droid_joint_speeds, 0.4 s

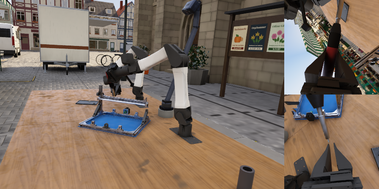R joints -36 -7 138 66 48 74, 266 -269 89, 21 67 -71, 91 -40 -12, 13. L joints 58 9 109 -13 92 40, 322 -169 210, 54 -81 -25, 56 56 -61, 31. Camera 655 1112 408, -39 -90 -21, -92 39 5

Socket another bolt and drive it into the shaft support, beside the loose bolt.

[0.16, -0.02, 0.00, -0.04, 0.05, 0.03, 0.82, -0.09, -0.21, 0.01, 0.25, -0.27, -0.36, 0.72]
